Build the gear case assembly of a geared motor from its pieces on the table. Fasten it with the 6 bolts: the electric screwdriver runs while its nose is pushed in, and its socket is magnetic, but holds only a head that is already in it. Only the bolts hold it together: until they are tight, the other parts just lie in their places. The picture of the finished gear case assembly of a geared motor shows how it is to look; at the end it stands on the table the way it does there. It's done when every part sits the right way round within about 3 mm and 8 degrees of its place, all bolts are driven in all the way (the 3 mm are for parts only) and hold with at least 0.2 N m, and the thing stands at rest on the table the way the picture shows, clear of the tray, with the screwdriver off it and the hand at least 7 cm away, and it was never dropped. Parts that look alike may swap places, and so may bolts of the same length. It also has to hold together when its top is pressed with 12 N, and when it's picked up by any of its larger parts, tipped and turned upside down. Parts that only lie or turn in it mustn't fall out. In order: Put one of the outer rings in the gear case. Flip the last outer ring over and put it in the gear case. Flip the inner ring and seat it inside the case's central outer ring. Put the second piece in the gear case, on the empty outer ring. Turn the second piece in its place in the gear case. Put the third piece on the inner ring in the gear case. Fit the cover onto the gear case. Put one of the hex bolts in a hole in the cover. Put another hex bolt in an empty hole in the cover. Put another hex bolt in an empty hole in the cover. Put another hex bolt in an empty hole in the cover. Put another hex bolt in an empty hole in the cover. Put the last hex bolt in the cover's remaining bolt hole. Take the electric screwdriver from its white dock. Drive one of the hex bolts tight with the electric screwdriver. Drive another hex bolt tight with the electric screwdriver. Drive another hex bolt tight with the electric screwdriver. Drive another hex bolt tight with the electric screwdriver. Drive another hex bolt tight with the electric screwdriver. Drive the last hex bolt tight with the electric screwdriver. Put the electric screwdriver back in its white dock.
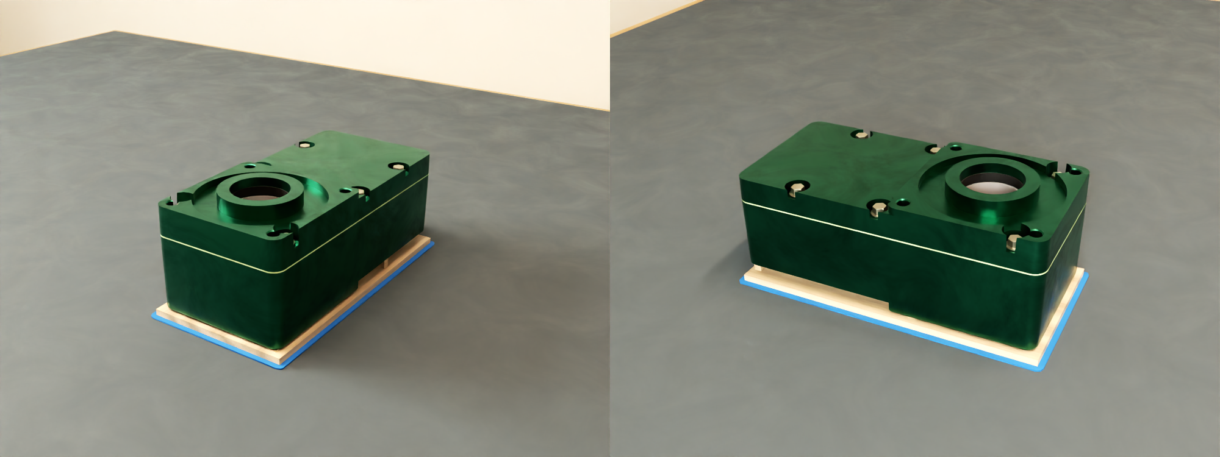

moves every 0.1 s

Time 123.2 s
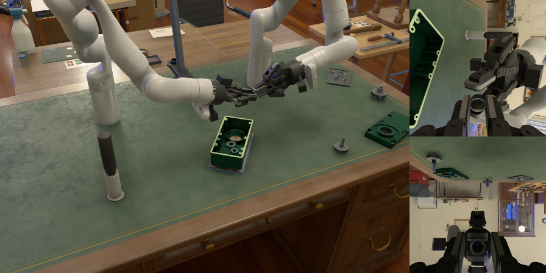C537 R538656514587531539459500591030e423567478 L544654516413530461472405488016e590556562

hold
hold
hold
R498500499
R493502496
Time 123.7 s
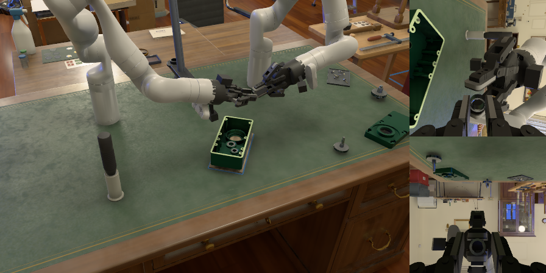C537 R538656514587531539459500591029e423567478 L544654516413530461472405488016e590556562

R483505492 L503500501
R472508487500500501500 L508498504
R466507483499500504505 L510499504503499497500
R466501481497500507500 L506503503510497493500
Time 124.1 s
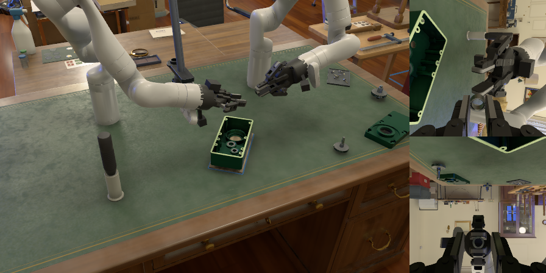C537 R527658509586533538460500591029e416566478 L547654517414532461471405486016e591555564

R467496481496500510504 L499508500515496490500
R466494480495500512500 L494510498516495489500
R465492479494499513500 L490511496516495488500
R465492479494499514500 L489511496515494488500
